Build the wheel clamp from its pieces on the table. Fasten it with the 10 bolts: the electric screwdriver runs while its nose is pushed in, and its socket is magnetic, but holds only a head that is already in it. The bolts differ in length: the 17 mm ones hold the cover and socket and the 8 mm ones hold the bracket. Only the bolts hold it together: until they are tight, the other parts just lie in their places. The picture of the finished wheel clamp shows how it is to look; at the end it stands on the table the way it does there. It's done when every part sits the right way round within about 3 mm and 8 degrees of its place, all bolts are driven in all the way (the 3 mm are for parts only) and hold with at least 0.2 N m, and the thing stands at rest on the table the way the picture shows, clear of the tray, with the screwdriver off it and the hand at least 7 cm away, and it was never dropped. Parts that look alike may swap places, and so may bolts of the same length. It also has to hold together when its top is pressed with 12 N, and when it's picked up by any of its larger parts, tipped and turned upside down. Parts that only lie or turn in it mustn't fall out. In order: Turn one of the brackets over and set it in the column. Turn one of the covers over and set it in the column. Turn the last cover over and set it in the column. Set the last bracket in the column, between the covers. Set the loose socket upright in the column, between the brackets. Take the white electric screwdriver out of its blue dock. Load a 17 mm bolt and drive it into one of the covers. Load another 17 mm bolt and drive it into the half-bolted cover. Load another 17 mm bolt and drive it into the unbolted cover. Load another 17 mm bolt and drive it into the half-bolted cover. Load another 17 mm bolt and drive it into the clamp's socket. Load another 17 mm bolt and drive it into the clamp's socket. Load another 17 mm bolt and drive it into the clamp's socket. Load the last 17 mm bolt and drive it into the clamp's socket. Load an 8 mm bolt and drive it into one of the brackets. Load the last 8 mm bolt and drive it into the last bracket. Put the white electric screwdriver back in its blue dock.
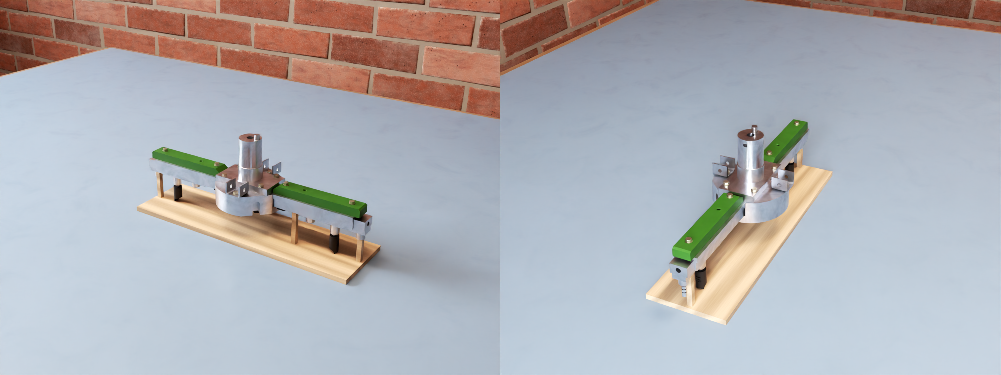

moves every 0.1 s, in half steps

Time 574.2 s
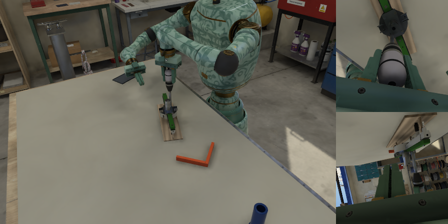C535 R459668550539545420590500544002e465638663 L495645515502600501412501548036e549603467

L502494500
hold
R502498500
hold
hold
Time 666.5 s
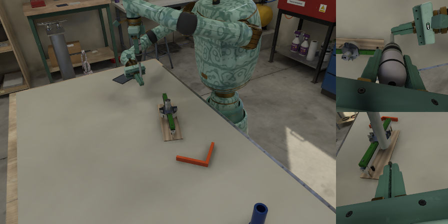C535 R459669550542534416410501456002e467642662 L458622552502600498505502600036e516579511

R500472500
R498466500
R500470500
R502482500
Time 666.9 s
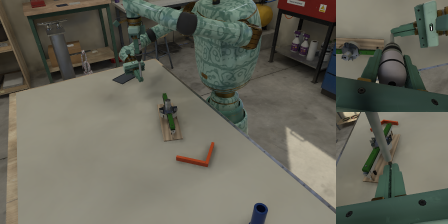C535 R459663550542534416410501456002e466639663 L458622552502600498505502600036e516579511

R502490502
hold
R502498500
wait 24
R502498500
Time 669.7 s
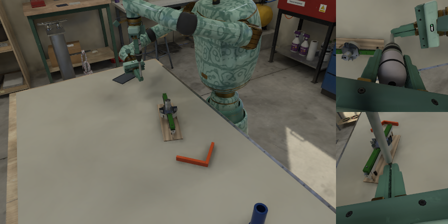C535 R459663550542534416410501456002e465639663 L458622552502600498505502600036e516579511

R502496500
R502494500
R502494500
R502494500
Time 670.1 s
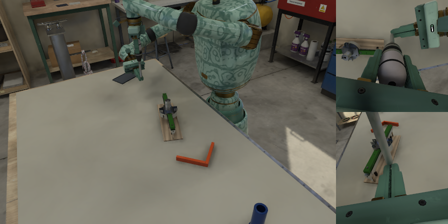C535 R459662550542534416410500456002e465639663 L458622552502600498505502600036e516579511

R502494500
hold
hold
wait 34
L502498502500494500500
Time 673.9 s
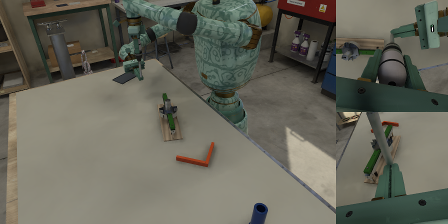C535 R459661550542534416410501456002e465639663 L459622552502600498505502600036e516579511

L502498500500482500500
hold
L502498500502508500500
L502498502502524500500
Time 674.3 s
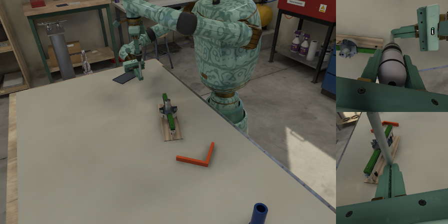C535 R459661550542534416410501456002e465639663 L458622551502600498501502600036e516579511

L502498502500528500500
R502498500 L502498502500526500500
L502498502502524500500
L502498500502518500500
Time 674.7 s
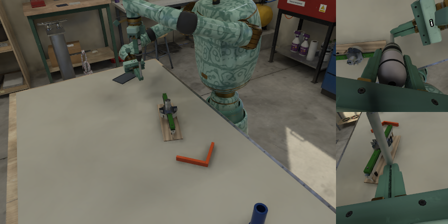C535 R459661550542534416410501456002e465639663 L459622552502600497521502598036e516578511

hold
L500498500500502500500
hold
L502498502
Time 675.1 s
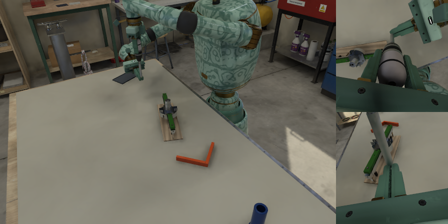C535 R459661550542534416410501456002e465639663 L458622552502600498525502597036e516578511

hold
hold
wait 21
R500498502
R500498506
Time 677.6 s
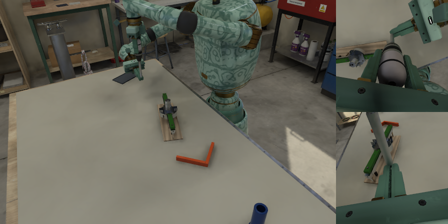C535 R459661550542534416410500456002e465639663 L458622552502600498525502597036e516578511

hold
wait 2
R502498498
hold
hold
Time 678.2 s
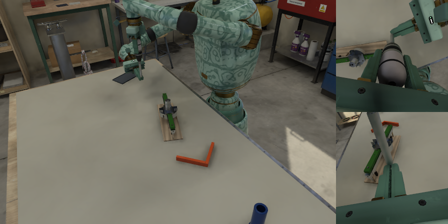C535 R459661551542534416410501456002e465639664 L459622552502600497524502597036e516578511

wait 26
R502496500
hold
R504496500498500500500
R502498500
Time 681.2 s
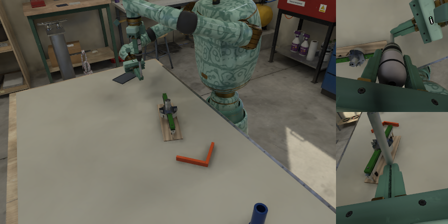C535 R459661551542533416410500456002e465639664 L459622552502600497525502597036e516578512

hold
R500498502 L500498500500494502500
L500498500500480502500
L500498500500468502500
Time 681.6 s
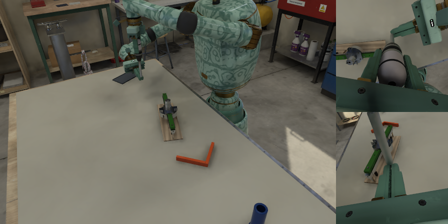C535 R459661551542533415410500456002e466639664 L458622552502600498515502599036e516578511

L502498500500464502500e496512496
Re500496500 L502498500500464502500
L500498500500464502500
L502496500498462500500
